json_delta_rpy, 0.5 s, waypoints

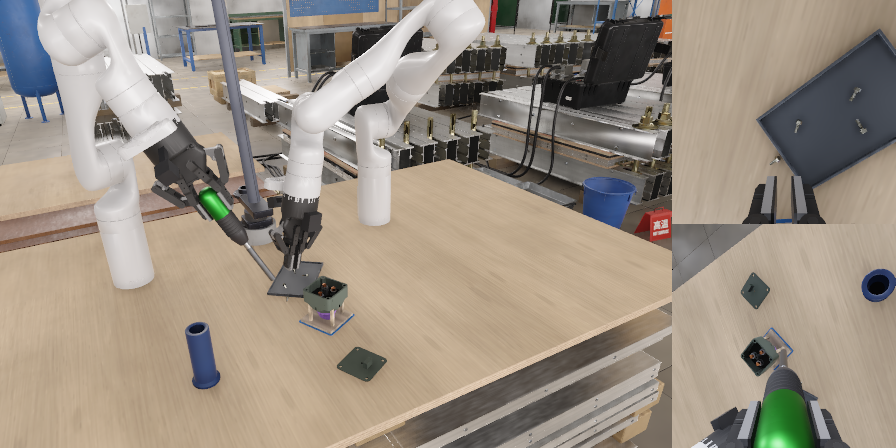R 407 -184 292, 12 44 -89, -32 -83 -46, 32. L 309 -18 92, -2 -20 -98, -28 94 -19, 10. Camera 1184 -330 605, -82 39 -43, 45 89 -3

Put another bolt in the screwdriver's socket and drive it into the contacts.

{"right": {"position": {"x": -0.8, "y": -21.0, "z": -1.2}, "rotation": {"roll": 1.4, "pitch": -3.3, "yaw": 4.2}, "grip": 0.00}, "left": {"position": {"x": -24.4, "y": -11.5, "z": -28.2}, "rotation": {"roll": 11.3, "pitch": -1.0, "yaw": -16.8}}}
